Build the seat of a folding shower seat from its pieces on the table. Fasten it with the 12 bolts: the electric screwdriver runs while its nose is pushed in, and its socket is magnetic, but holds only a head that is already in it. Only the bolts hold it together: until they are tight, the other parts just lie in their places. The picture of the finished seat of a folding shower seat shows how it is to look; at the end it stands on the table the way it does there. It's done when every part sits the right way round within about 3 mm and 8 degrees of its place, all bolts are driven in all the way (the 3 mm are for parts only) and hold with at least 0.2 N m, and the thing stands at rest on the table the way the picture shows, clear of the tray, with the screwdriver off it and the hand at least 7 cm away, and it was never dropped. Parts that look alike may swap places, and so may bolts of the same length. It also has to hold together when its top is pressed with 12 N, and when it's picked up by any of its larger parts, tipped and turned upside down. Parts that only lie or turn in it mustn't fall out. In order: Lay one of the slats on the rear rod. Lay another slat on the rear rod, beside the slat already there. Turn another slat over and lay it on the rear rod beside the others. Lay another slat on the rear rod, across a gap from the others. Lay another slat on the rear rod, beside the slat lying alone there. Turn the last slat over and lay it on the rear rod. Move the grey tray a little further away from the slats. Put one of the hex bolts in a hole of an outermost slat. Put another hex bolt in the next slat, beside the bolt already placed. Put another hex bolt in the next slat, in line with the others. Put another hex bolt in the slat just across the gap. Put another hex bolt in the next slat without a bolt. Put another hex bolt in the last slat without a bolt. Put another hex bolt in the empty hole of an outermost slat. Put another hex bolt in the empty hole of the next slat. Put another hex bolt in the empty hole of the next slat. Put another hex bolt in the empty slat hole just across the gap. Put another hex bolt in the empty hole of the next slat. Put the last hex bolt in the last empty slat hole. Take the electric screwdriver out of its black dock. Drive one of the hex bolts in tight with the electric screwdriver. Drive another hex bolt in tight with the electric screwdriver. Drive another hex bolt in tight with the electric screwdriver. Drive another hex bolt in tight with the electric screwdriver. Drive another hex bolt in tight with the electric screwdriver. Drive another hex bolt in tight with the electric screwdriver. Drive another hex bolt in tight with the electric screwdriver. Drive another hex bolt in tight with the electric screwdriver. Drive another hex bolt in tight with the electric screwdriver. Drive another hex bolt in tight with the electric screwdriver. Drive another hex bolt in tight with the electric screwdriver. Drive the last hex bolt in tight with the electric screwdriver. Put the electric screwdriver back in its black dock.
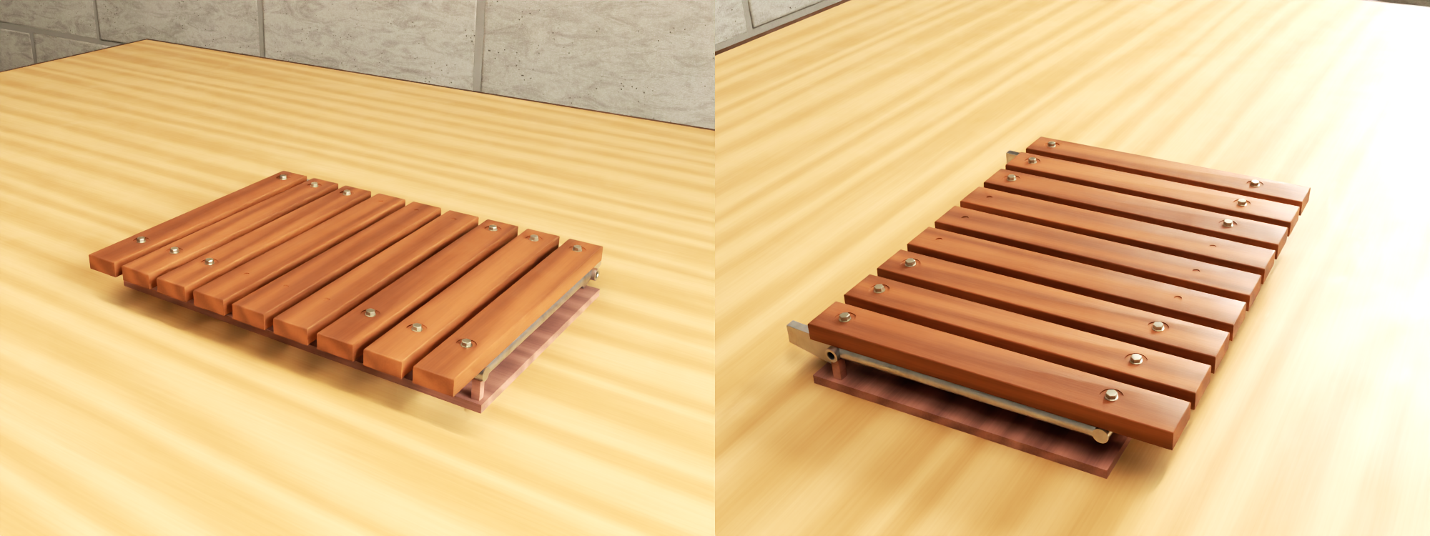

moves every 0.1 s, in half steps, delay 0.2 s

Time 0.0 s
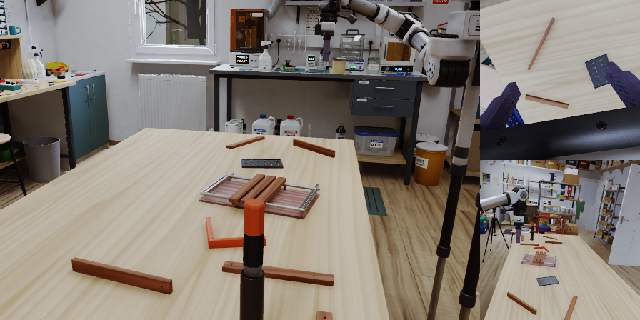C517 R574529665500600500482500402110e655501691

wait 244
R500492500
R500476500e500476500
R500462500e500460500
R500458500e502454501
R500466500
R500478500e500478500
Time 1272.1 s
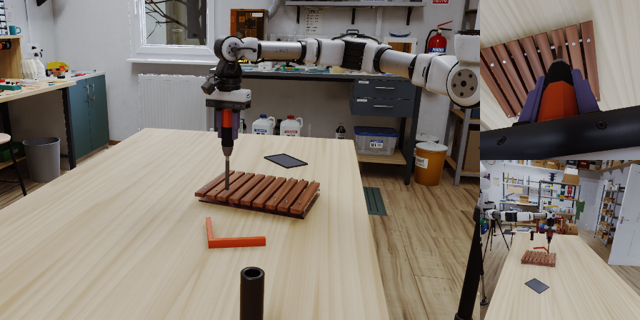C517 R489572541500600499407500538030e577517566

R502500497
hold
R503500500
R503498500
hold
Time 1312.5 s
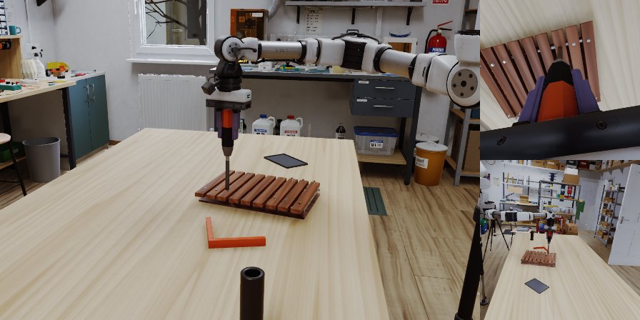C517 R489572541499600500407499538030e577516566

hold
hold
hold
hold
hold
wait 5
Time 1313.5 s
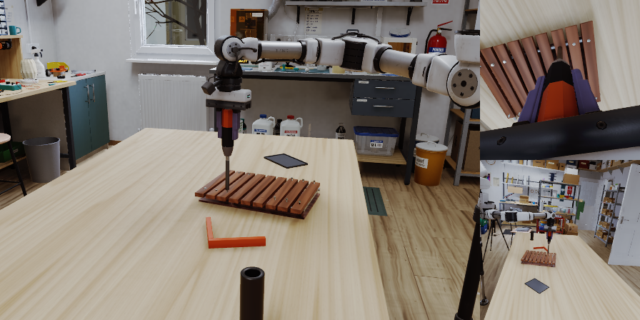C517 R489572541499600500407499538030e577516566

hold
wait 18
R502500501
R500500503
R498500503
R496500502
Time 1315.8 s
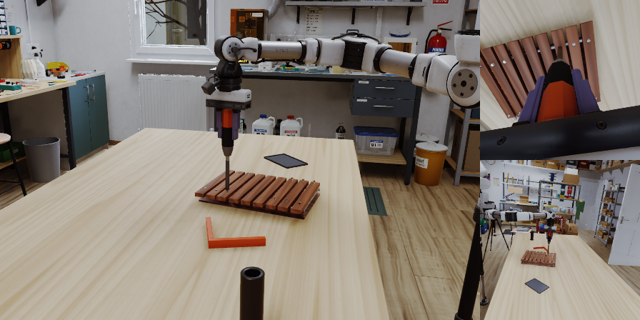C517 R489572541500600499407500538030e577517566

R497500498
R499500494
R502500497
R504500498
R503500502
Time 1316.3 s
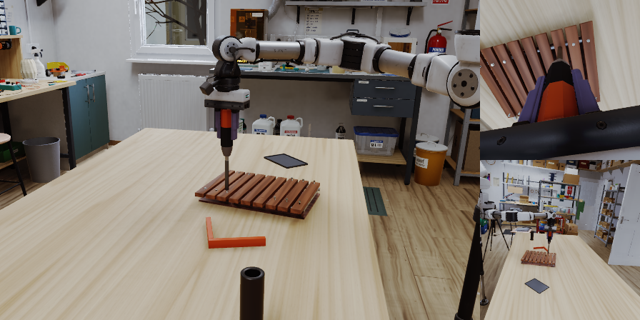C517 R489572541500600500407500538030e576516565

hold
R500500503
R500500500
hold
R500500497
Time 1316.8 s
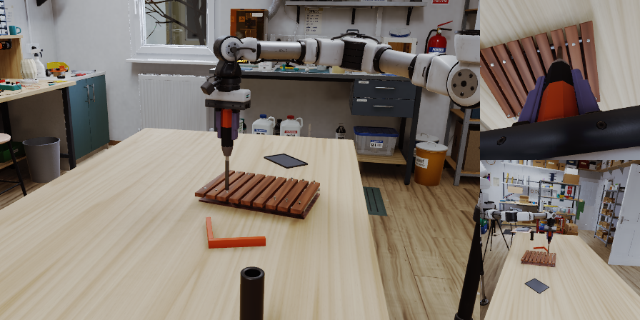C517 R489572541500600499407500538030e577517565

R502500497
hold
hold
R503500500
hold
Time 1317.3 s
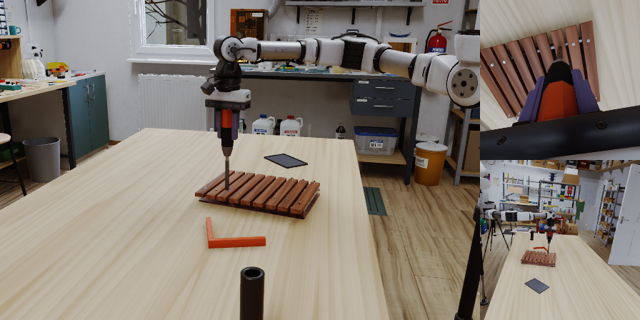C517 R489572541500600500407500538030e577516565

hold
hold
R503500500
hold
hold
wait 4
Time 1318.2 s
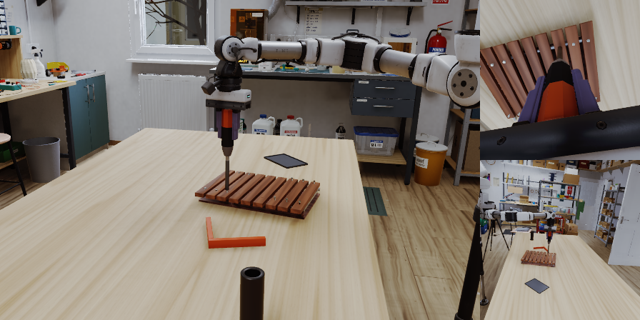C517 R489572541499600500407499538030e577517566

hold
hold
hold
hold
hold
